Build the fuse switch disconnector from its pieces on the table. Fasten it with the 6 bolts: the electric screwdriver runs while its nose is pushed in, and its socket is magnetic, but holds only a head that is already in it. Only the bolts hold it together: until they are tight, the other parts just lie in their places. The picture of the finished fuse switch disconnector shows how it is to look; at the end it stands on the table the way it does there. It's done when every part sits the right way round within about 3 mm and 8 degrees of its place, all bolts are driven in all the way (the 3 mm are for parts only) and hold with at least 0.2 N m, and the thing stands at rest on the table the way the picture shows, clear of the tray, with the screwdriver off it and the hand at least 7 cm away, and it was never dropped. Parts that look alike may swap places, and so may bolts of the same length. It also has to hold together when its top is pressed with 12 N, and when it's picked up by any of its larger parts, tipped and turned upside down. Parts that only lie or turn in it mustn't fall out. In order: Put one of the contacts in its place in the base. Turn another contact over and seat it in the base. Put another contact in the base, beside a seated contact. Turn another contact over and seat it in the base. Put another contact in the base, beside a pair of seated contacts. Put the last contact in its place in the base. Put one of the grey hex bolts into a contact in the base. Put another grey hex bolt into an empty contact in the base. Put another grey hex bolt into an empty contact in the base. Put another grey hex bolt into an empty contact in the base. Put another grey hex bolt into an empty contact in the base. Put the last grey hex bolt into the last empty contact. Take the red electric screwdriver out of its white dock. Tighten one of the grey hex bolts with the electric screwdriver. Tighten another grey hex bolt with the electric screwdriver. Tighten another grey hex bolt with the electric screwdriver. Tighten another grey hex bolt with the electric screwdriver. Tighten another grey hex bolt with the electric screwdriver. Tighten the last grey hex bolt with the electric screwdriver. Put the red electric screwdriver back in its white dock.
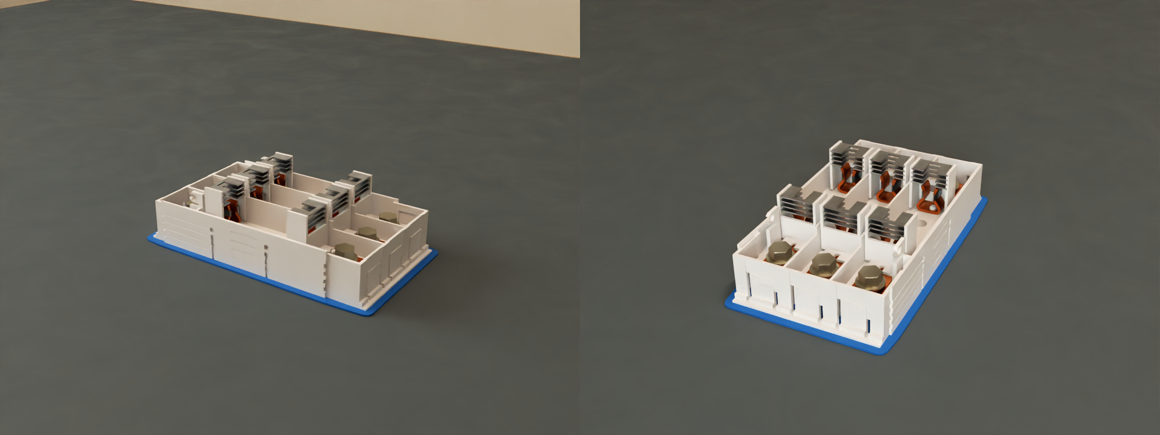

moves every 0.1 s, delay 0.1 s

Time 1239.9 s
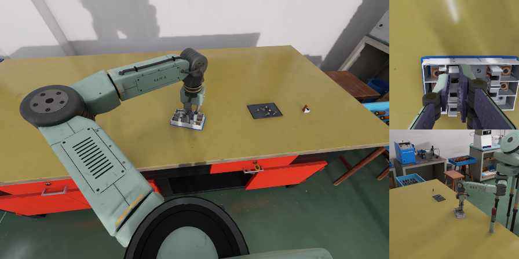C551 R495620369498600501403498524012e428556308

R501502499
Re502497501
R500501500
R500501500
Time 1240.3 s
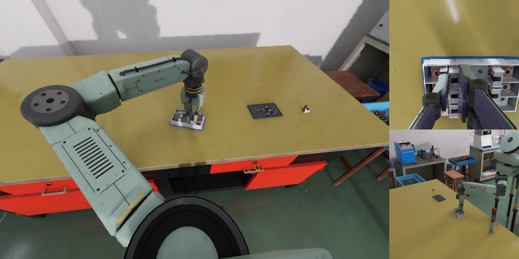C551 R495621368498600501403497524012e428556308

R500502500
R500504500
R500504500
R500503500
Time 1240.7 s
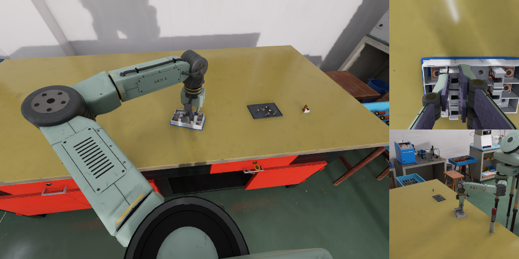C551 R495622368498600501403498524012e428556308

R500500500
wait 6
R500500500500500500514
R500500500500500500507
hold
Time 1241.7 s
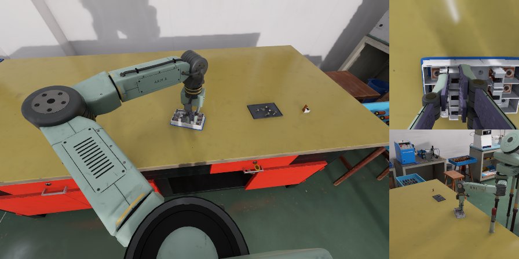C551 R495622368498600501403498524016e428557308

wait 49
R500499500
R500496500499500501500
R499492500
R500489500500500500500
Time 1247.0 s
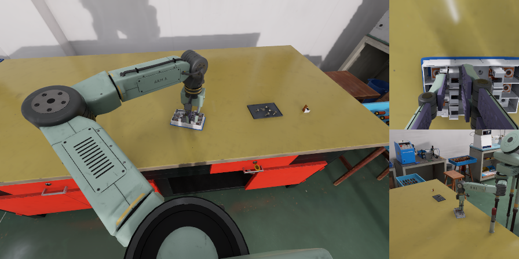C551 R495621368497600500403497524019e429556309

R500489500
R500491500
R500494501
hold
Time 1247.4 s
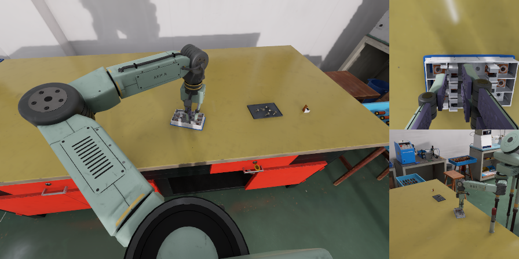C551 R495617368497600501403497524019e429554308

R500500500
hold
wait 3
B500498500
B501494500
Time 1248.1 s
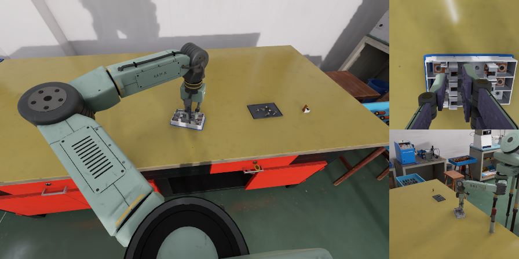C551 R495616368497600501403497524019e429554308

B502488500
B503483500
B503478499
B504474499
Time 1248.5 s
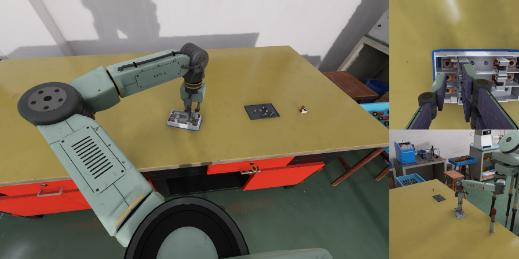C551 R495616368497600501403497524019e429554308

B504470499
B505466500
B505463500
B506460500
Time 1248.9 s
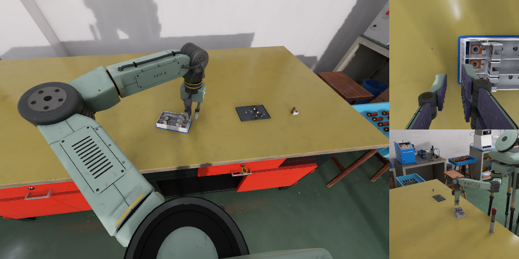C551 R495616368497600501403497524019e429554308

B506458499
B507455499
B507454499
B507454499
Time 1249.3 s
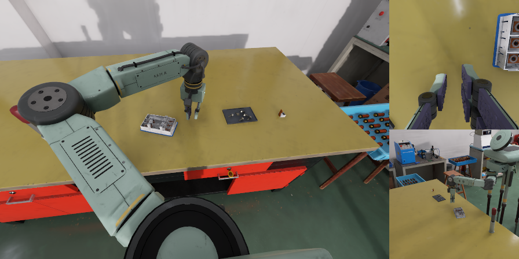C551 R495616368497600501403497524019e429554308

B507453499
B507454499
B506455499
B506459500
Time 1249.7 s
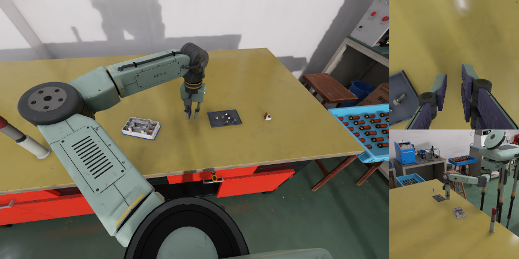C551 R495616368497600501403497524019e429554308

B506460500
B506463499
B505466499
B504470499
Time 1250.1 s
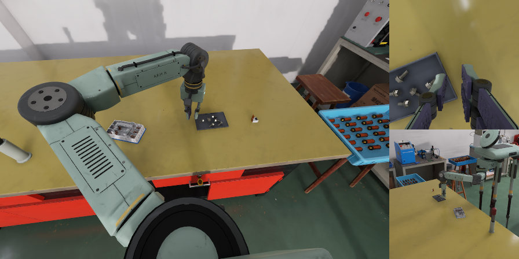C551 R495616368497600501403497524019e427554308

B503474500
B503479500
B503484500
B502488500
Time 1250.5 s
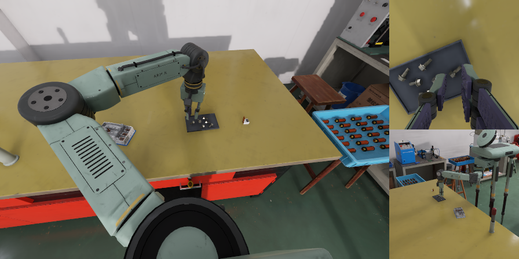C551 R495616368497600501403497524019e428554308

B501493500
hold
hold
hold
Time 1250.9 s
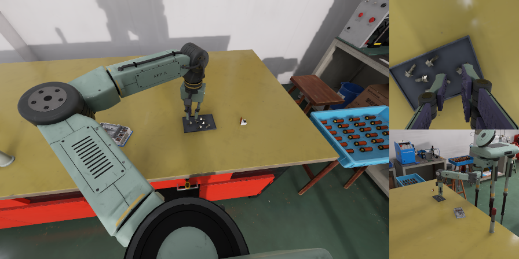C551 R495616368497600501403497524019e429554308

hold
hold
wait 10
R503499500500498500500
R507499500501494500500
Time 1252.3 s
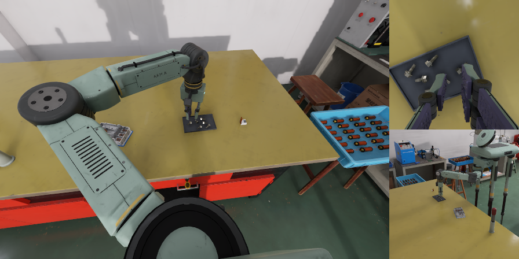C551 R495616368497600501403497524019e429554308

R515498501502487500500
R523498501503480499500
R533498501504472499500e518489514
R539499501505465500512
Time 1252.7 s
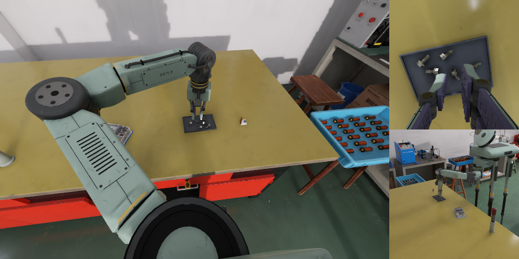C551 R504616369498600504400498497019e433552312

R543500502505462501500
R544501503505461501500e535486523
R545501503505461501500e538493525
R546500501506460502500e541502527
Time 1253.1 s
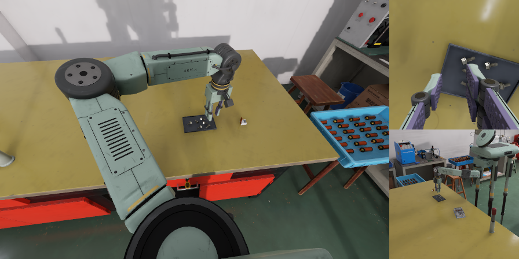C551 R519616369493599508412498452031e443548319

R546500501505460503500
R547500503504460504500
R546500503504461504500
R546500503504461505500e558496517
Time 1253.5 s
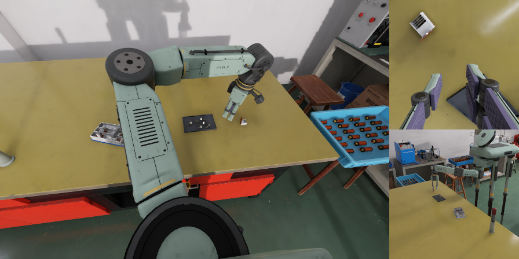C551 R541616370483598507457499410031e468548331

R541500503503464505500
R537499503502468504500
R527501502501476503500
R519500501501483502500
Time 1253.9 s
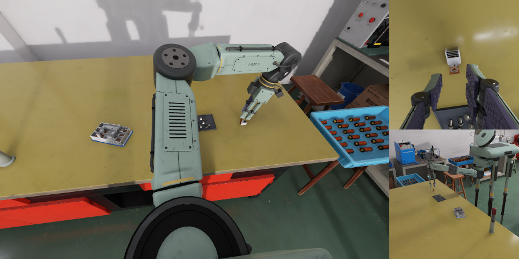C551 R556616371475597499501500400031e488549336

R509500501500491501500e512499500
R504500500
hold
hold
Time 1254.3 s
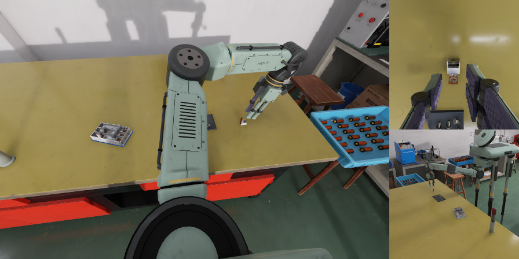C551 R558616371474597497509500400031e492549336

hold
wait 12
R500502500
R499506500
R499510500
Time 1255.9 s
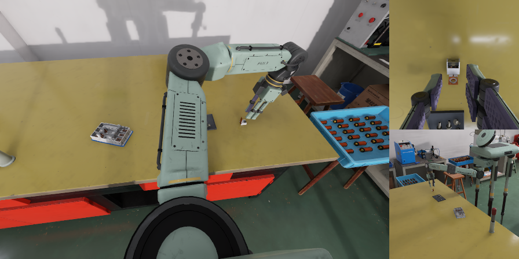C551 R558617371474597498509500400031e492549336

R499514500
R499515500
R499516500
R499514501
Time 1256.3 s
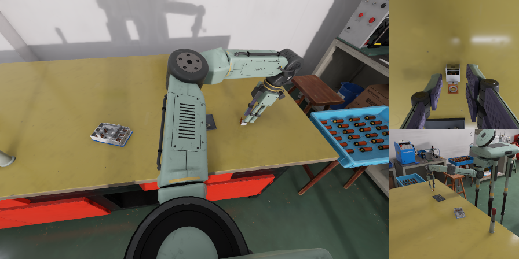C551 R558622371474597497509500400031e491551337

R500513501
R500510500501500499500
R500508499
R499506499
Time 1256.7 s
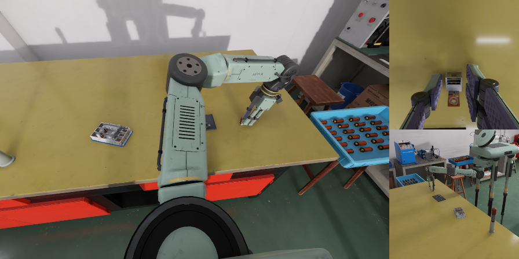C551 R557627371475597498509500400031e491555337

R499504500
hold
R500501500
R501500500500500500480
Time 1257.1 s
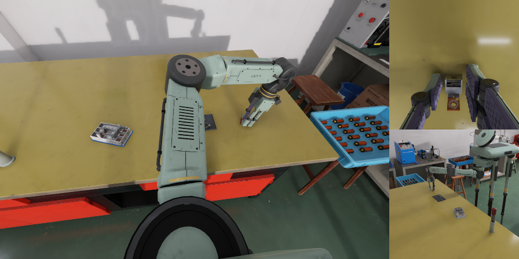C551 R557628371475597498509500400031e490555337

hold
R500500500
hold
hold
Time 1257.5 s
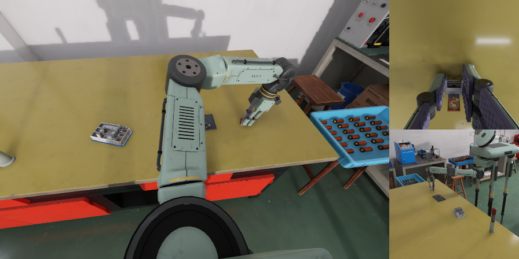C551 R557629371475597498509501400021e490555337

hold
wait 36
R500498500
R500494500e502494498
R500488500
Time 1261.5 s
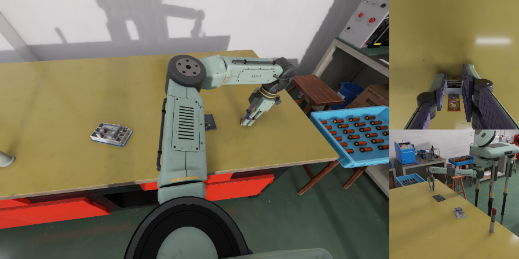C551 R557628371475597498509500400021e490555337

R501482499
R498478499500499499500
R493476498500498497500
R485479497500496493500
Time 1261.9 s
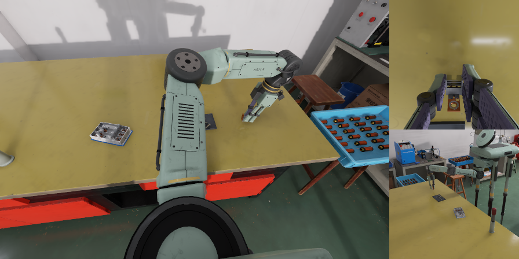C551 R557620371476597498510501400021e488549336

R476485495501494488500e453489490
R467491492502491484500
R461496490504489480500e425486472
R457500490505488478500e424476458
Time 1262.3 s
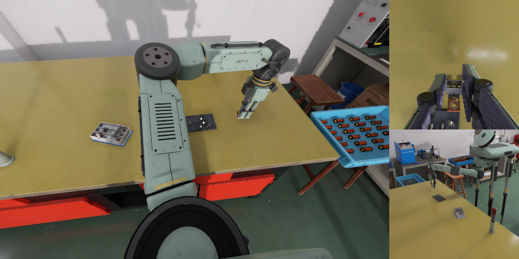C551 R546614368494600500520501402021e464545329

R454501489506488477500e426473447
R455501488506489478500e431484443
R456501489507489477500e432498440
R456501489509488478500
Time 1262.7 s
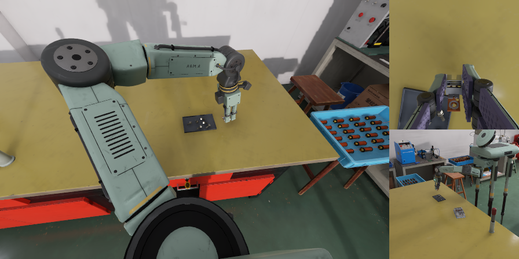C551 R531615365521597509534501406021e442538313

R457501489510488479500
R458502489510488479500e447531430
R458503489511488479500
R458503489513488480500
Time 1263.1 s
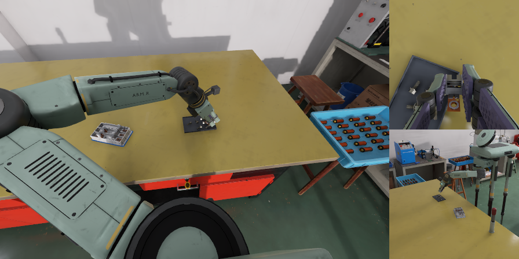C551 R511615360549582529551500414021e413550278

R459503489514489481500
R460504489514489482500e482555422
R460504488515488482500
R460504487515488483500
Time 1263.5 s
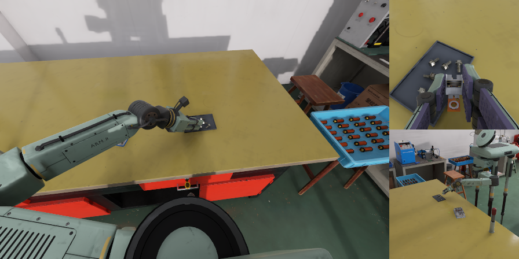C551 R494616355561559552565501424021e404571246

R461503488515489484500
R466506490514490487500
R473511492511492490500
R482515495508495493500
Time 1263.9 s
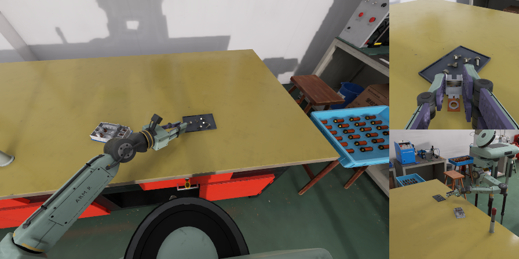C551 R479618351561533572576500435021e413602220

R490517498505497496500
R497515499
R499511500
R500506500
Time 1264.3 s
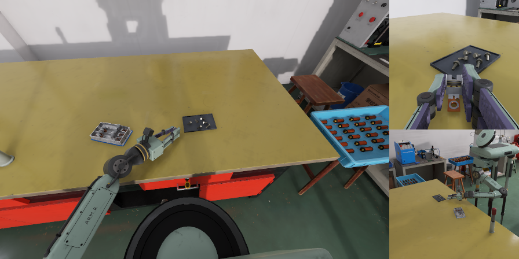C551 R475624350560525576578500438021e419612215

R500503500
hold
hold
hold
hold
